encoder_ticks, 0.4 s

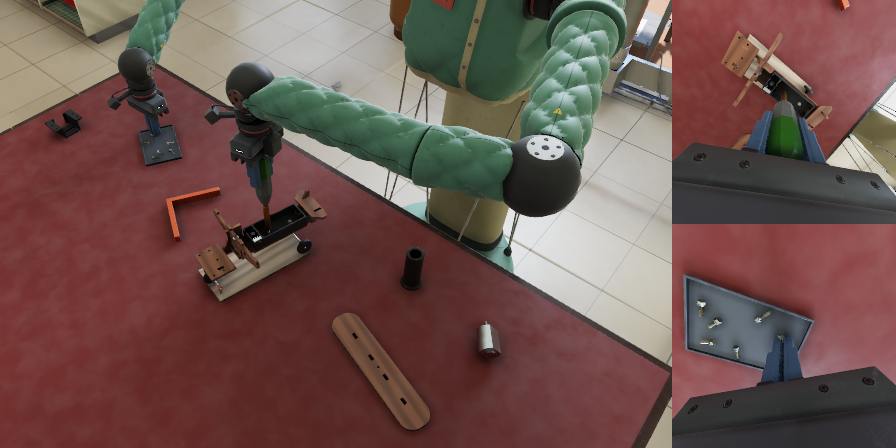R joints 58 82 -84 103 -101 66 19, 609 -636 15, 0 0 -100, 6 -100 0, 3. L joints 89 21 -92 104 -93 88 5, 700 -90 247, 1 0 -100, -98 -21 -1, 33. Torso joints 703. Camera 1254 583 1057, -51 -44 -74, -65 76 0
2710,2983,1094,3218,901,2800,2268,3,3055,2291,1006,3229,993,3046,2102,33,703

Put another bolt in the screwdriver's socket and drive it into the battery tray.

2720,2987,1107,3232,913,2819,2255,0,3052,2290,1004,3230,989,3044,2103,20,703
